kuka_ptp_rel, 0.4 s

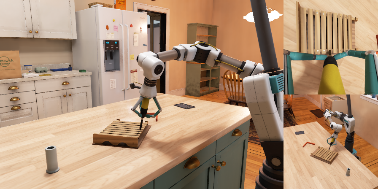R joints 130 -14 -103 70 -81 83 -9, 569 246 99, 33 -8 -94, 0 -100 8, 20, tips 0 -17 166, 15 7 166, -14 7 165. Torso joints 162. Base. Camera -166 1018 446, 68 -71 -20, -72 -69 -1

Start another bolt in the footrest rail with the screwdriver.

PTP_REL {A1 2.86, A2 -2.02, A3 -1.37, A4 4.35, A5 -3.94, A6 -0.73, A7 6.56}
GRIP(5.2)
